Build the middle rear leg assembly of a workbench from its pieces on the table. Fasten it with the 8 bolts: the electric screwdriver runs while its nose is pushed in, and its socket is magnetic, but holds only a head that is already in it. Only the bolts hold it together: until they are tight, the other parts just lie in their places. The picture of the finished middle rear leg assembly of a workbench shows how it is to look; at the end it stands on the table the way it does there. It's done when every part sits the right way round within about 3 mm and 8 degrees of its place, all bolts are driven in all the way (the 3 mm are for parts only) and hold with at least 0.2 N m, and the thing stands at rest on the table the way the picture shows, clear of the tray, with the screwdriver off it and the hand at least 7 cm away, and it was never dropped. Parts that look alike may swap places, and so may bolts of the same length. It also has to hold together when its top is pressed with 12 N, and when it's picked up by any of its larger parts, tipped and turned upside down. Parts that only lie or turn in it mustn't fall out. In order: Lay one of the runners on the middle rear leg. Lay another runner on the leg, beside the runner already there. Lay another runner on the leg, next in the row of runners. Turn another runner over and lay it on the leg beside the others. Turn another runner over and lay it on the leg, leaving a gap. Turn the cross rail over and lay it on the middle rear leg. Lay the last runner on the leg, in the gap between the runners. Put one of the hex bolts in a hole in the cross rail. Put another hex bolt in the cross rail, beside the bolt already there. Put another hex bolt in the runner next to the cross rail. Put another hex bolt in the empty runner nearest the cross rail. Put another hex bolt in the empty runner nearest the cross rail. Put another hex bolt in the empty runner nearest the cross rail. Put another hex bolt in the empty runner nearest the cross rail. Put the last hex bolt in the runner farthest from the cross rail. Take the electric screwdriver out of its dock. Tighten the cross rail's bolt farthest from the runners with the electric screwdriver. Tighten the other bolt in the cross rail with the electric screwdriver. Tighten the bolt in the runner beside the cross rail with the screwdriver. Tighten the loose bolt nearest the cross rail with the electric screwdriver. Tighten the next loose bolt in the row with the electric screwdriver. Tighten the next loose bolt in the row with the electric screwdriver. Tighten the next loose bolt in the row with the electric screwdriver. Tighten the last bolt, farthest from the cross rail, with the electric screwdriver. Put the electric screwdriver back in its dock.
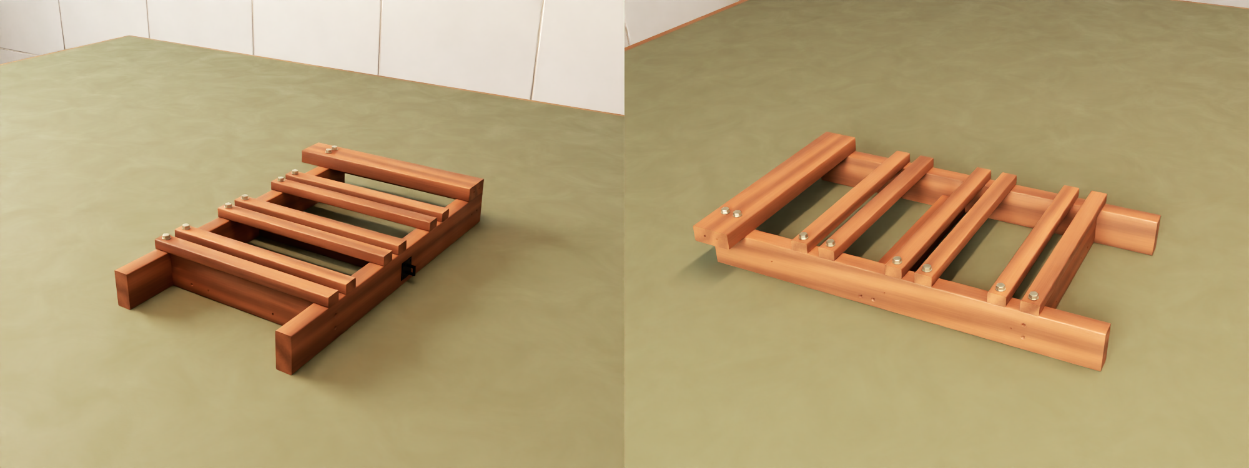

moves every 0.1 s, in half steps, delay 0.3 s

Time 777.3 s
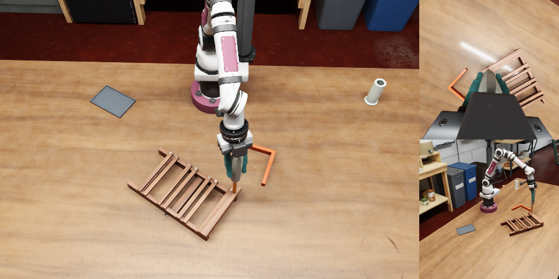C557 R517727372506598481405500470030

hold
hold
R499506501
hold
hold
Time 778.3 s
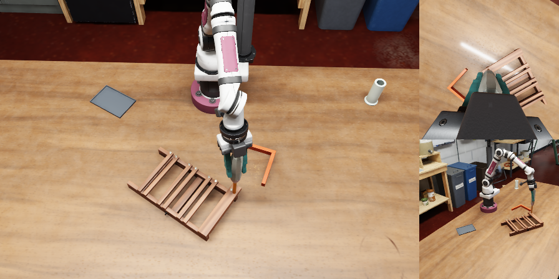C557 R517727372506598481405500470030

hold
hold
hold
hold
hold
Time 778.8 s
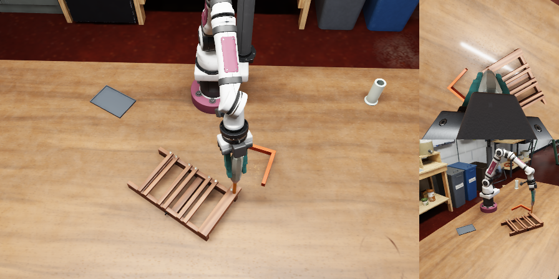C557 R517727372505598481405500470030

hold
hold
hold
hold
R497506500
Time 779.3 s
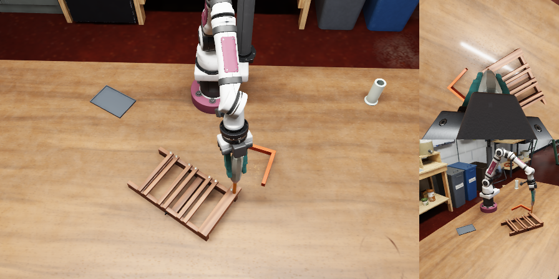C557 R517727372505598481405500470030

hold
hold
hold
hold
hold
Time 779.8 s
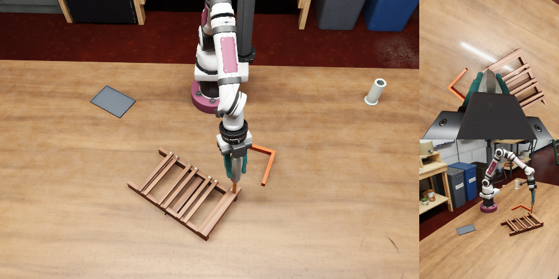C557 R517728372506598481405500470030

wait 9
R500502500
R501500501500500503500
R506500503499500507500
R511498503496500510500
R517498506496500513500
